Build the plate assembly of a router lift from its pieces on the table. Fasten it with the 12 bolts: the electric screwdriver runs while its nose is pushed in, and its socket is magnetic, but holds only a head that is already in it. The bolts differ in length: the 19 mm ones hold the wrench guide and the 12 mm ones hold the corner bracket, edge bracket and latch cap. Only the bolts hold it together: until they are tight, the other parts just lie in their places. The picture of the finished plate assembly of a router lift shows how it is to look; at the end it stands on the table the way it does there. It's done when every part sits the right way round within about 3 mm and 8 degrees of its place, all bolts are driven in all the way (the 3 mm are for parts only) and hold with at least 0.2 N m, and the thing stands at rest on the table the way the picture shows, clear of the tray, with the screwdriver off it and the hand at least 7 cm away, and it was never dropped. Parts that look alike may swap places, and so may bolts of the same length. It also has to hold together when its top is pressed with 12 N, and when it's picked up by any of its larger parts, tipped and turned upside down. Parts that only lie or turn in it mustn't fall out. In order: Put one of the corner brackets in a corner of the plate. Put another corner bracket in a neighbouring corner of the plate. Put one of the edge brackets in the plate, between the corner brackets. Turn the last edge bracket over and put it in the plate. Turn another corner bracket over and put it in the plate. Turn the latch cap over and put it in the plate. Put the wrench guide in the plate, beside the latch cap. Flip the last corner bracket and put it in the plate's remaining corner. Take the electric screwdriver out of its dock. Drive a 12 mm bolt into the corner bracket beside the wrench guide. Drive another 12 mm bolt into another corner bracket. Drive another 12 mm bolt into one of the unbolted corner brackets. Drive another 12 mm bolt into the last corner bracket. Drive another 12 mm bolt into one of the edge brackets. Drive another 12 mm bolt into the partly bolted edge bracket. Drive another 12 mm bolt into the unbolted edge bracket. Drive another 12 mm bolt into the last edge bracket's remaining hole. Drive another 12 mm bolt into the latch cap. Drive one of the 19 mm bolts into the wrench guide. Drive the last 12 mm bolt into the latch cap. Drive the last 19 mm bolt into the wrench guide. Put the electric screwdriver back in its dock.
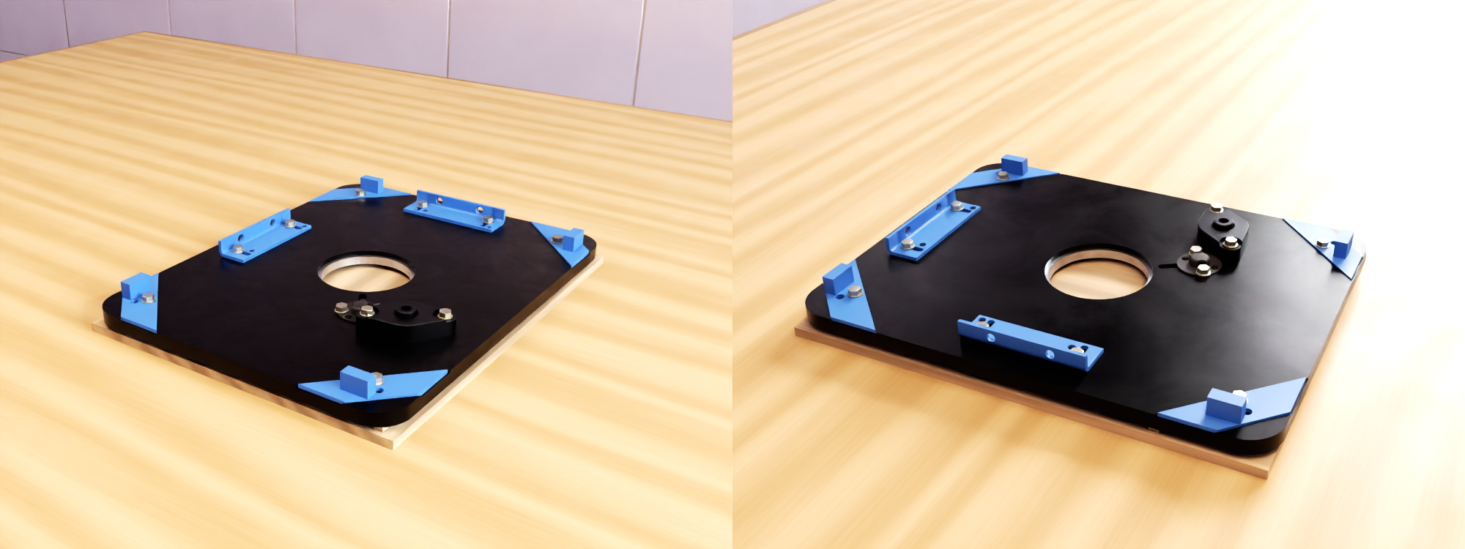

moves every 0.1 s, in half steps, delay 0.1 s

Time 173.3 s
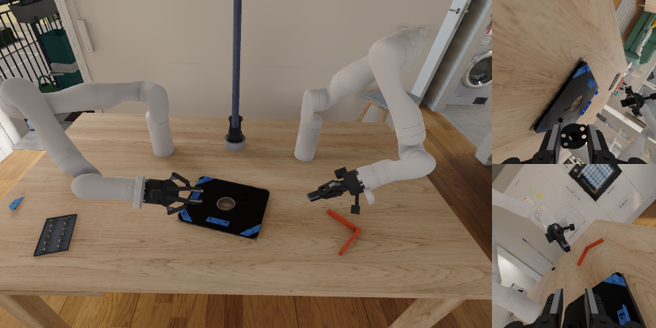C540 R471654395600508501495574433023e341598430 L559661403413550500456424452027e597553430

R548498493 L395488476515492527500
R534500501 L395488478514494525500e470534465
R518500500 L396490480514494525500
R508500499 L396492486514494525500
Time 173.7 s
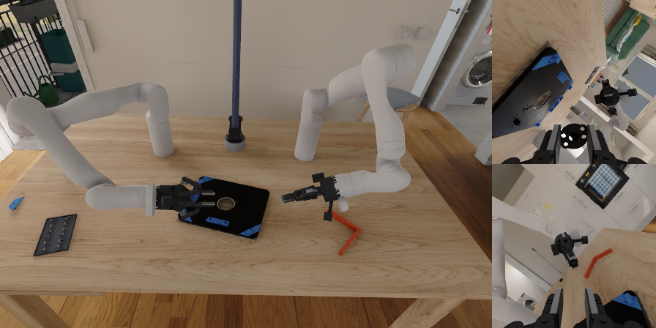C540 R480653392600500500500577436023e345607425 L536658398406533500473424441027e592559423

R506500499 L396490486517494527500
L394486484517494527500
R502500500500500498500 L398486482514496525500e461544470
L406488483514496523500
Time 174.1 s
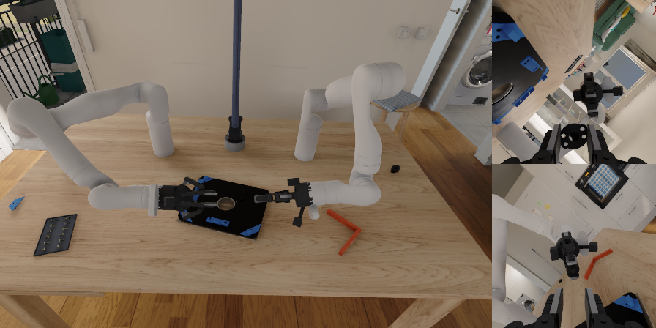C540 R482653392600501500500577436023e345607424 L514656395401515500489428431027e585568416

R498502500500500500500 L422494487512496519500
L445498491509496513500
L465498495505498510500
L480498498
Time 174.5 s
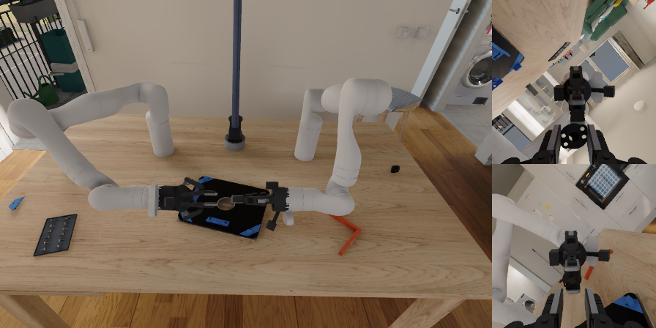C540 R482653392600500500500576436023e345608424 L497654393400502499500434425027e579575411

L488500499500500502500
L496500496502500502500
L498500496
hold
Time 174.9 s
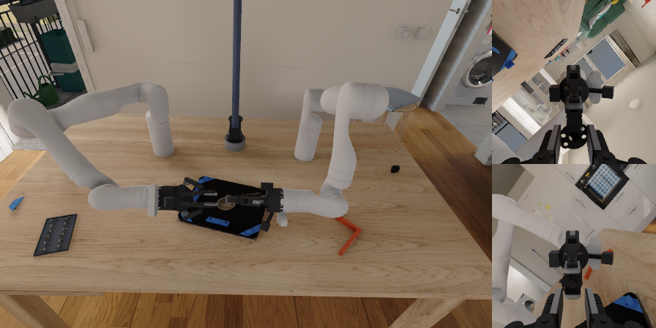C540 R482654392600500500500576436023e345608424 L494654392400499499502435424027e578577410

L500500500
hold
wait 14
R508498501
R518498504
